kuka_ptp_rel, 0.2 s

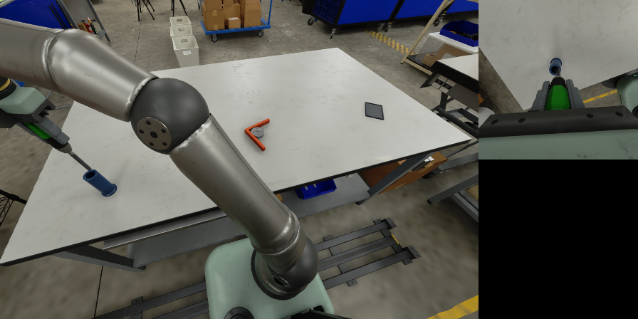R joints -41 34 29 52 -19 97 80, 394 478 251, 6 -1 -100, -30 -95 -1, 27. Torso joints 308. Base. Camera 4 132 551, 58 -15 -80, -25 -97 0

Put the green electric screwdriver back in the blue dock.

PTP_REL {A1 -0.81, A2 0.89, A3 -0.21, A4 1.09, A5 -0.20, A6 -1.85, A7 1.04}
GRIP(0.0)
